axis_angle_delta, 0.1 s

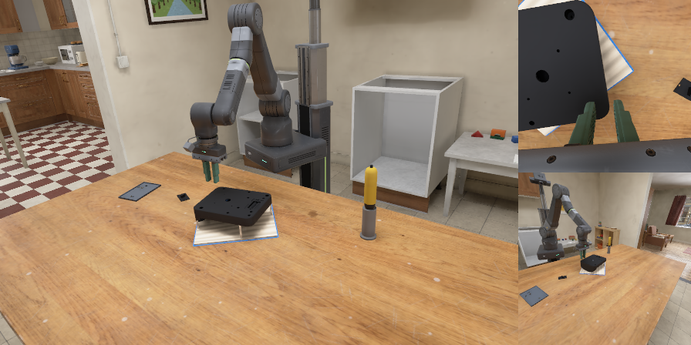R 501 258 131, 1 -2 -100, 49 -87 3, 22. Base. Camera 919 1320 630, -45 -80 -40, -85 52 -8

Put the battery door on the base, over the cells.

position: 1.5 -4.9 -0.8; rotation: 0.14 -0.07 -0.99 1.1
base: 0.0 0.0 0.0
